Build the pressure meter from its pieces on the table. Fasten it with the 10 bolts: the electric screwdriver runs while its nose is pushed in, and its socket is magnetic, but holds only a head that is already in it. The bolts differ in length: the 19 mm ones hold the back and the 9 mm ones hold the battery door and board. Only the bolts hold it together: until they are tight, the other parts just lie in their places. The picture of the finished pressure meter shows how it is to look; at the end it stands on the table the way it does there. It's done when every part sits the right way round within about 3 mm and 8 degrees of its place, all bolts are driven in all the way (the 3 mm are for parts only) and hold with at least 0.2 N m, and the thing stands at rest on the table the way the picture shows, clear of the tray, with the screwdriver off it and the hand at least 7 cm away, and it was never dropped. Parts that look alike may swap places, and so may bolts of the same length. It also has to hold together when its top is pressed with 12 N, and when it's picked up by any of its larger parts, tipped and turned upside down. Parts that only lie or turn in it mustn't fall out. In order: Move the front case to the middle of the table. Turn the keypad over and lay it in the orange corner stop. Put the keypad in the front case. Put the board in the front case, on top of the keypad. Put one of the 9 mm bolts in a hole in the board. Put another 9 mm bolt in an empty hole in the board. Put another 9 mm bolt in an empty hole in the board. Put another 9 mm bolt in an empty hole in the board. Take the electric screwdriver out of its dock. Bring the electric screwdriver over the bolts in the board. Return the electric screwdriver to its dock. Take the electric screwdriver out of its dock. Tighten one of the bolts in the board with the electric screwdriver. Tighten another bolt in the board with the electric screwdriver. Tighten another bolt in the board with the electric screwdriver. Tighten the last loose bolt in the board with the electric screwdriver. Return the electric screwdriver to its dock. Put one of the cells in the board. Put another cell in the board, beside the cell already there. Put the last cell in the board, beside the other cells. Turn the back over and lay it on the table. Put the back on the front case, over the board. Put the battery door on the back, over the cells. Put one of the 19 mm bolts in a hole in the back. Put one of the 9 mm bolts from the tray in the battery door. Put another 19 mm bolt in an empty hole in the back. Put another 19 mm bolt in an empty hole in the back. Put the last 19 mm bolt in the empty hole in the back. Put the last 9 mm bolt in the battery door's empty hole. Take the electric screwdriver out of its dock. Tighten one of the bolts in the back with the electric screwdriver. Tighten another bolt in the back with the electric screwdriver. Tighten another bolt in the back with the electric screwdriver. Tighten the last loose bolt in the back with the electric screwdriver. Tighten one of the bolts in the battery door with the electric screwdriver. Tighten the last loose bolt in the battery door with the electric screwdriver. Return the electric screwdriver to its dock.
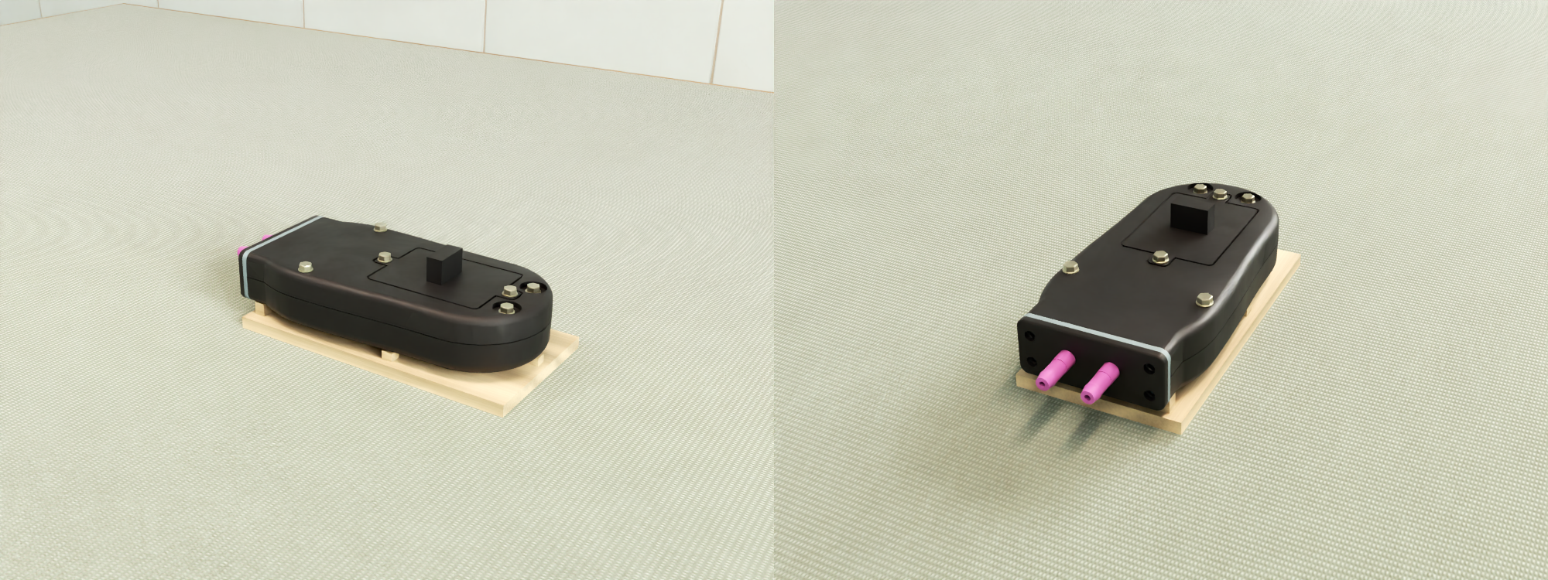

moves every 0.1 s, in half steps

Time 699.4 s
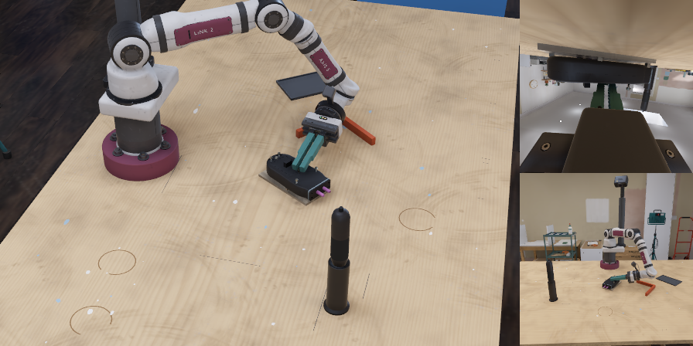C538 R518781617456522413589499455006

hold
hold
hold
hold
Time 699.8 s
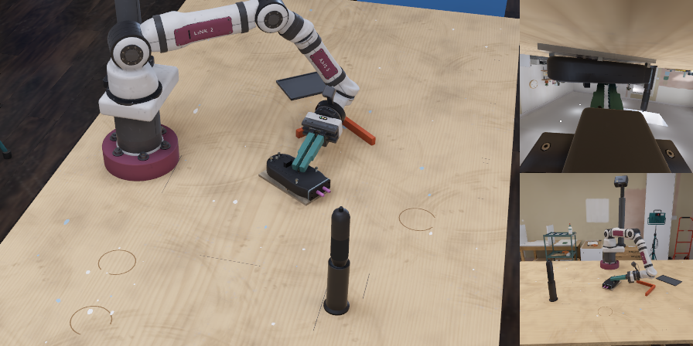C538 R518781617456522413589499455006

hold
hold
hold
hold
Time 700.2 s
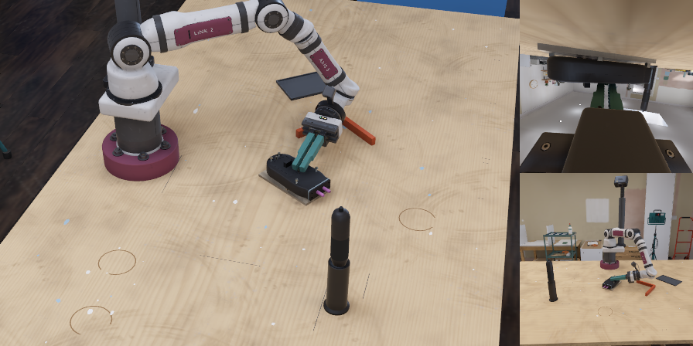C538 R518781617456522413589499455006

hold
hold
hold
hold
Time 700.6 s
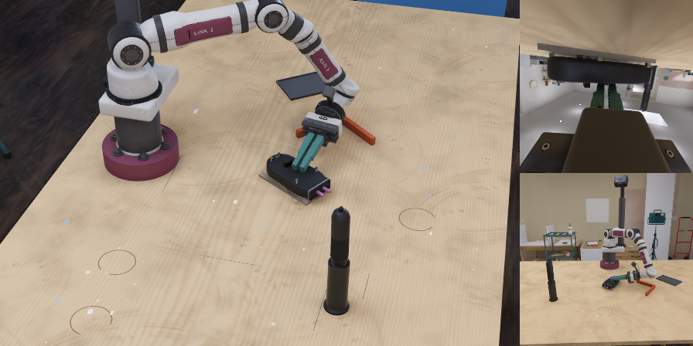C538 R518781617456522413589499455006

hold
hold
hold
R500502500
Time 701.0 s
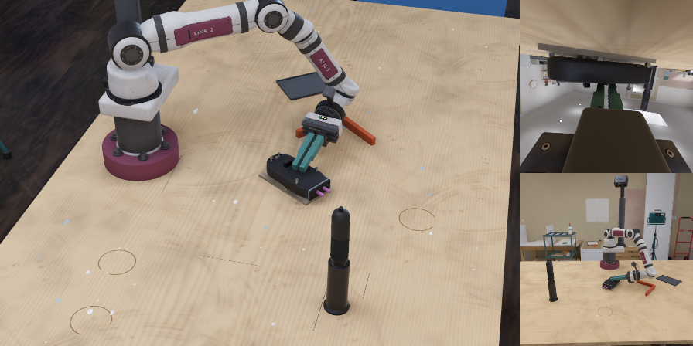C538 R518781617456522413589499455006

R500504500
hold
R500500500500500500515
R500500500500500500507
